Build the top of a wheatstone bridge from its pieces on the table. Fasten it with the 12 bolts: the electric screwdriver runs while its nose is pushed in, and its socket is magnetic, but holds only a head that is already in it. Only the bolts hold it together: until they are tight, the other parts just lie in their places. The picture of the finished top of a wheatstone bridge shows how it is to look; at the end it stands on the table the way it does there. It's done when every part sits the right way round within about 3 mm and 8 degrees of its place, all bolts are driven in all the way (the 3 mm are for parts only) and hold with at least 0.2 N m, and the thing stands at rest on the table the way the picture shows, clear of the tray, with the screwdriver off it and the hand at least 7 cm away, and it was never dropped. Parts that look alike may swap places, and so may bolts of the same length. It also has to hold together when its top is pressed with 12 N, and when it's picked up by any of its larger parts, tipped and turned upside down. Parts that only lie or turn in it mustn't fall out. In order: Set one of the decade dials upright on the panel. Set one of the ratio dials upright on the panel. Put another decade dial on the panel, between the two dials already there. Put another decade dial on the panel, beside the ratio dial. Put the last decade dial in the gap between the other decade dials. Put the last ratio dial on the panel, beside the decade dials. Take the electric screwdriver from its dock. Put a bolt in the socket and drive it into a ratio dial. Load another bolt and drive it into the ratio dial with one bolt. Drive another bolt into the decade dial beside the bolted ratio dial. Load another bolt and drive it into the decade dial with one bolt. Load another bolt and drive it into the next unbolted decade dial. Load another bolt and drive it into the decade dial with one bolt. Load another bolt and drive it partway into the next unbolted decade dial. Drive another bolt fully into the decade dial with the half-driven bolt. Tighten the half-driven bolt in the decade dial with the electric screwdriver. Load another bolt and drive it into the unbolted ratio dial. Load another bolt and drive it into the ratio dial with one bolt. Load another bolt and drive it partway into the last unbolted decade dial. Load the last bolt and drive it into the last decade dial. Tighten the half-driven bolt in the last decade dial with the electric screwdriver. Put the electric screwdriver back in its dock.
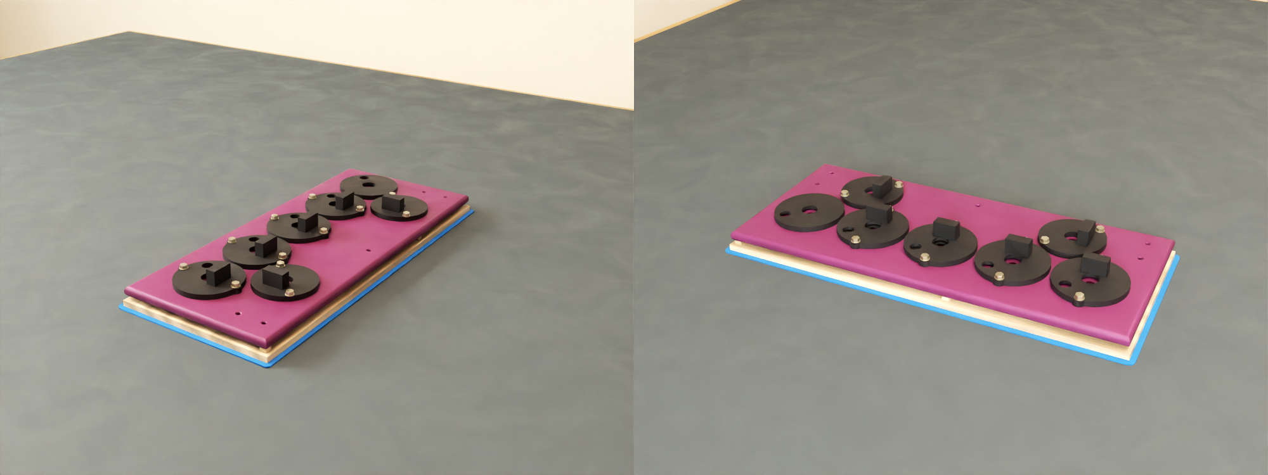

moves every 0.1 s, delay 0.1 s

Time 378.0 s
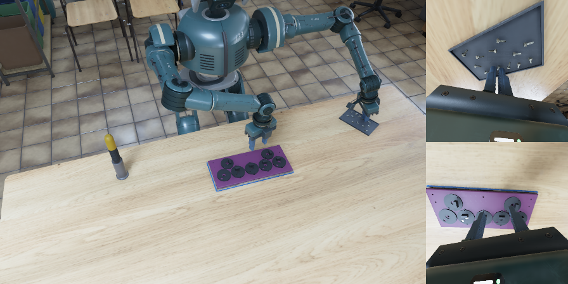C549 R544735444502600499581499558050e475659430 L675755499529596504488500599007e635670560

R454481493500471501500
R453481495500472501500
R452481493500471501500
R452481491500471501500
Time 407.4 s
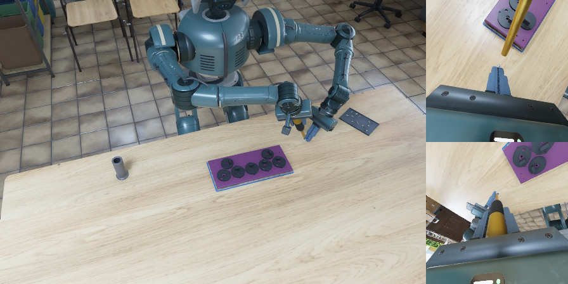C549 R578703444540586531408536518029e482660433 L598744458459585468438500579001e637681548

hold
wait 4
L500499500
L498495499
L496491497
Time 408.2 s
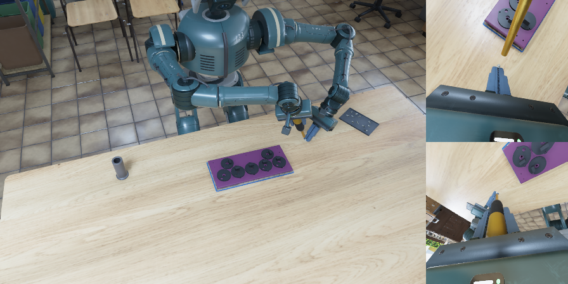C549 R578703444540586531408536518029e482660433 L598743458459585468438500579002e637681548

L494487495
L493485495
L494488496
L497491497
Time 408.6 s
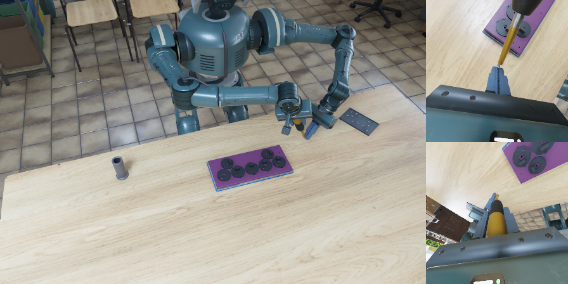C549 R578703444540586531408536518029e482660433 L596738456459585468438500579002e637681546

L499495499
R500500500501502500500 L499497500
R500501500504510503500
R500501500508519507500
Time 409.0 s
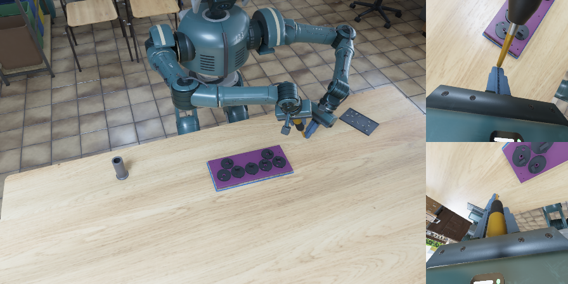C549 R578703444541586531409535521029e482660433 L595736456459585468438500579002e637681546

R500500500511523508500
R500500500511524508500 L500500500
R500499500510524509500
R500499500511523509500 L501499500
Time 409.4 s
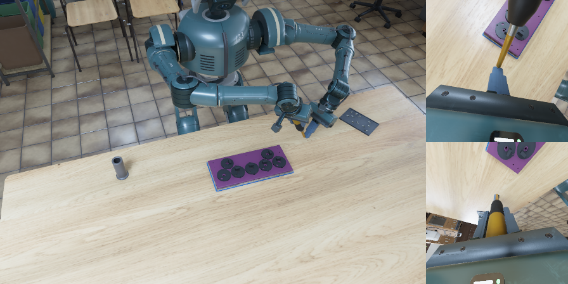C549 R578703444541586531419519556029e481658433 L595736456459585468438500579000e637681546

R500500500511523508500
R500500500510524508500 L500500501
R500500500510524509500
R500500500511523509500e501491503
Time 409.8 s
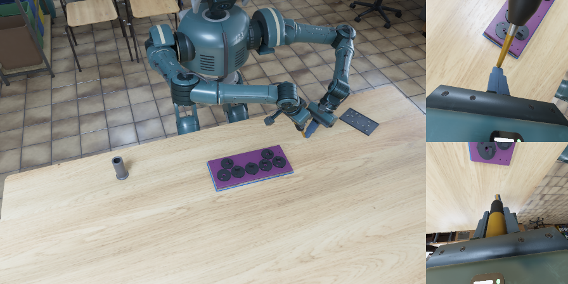C549 R578703444541586530443498582029e482656433 L595736456459585468438500579000e637681546

R500499500510524508500 L500500500
R500498500509522508500
R499499500506513505500 L499499500
L500499499
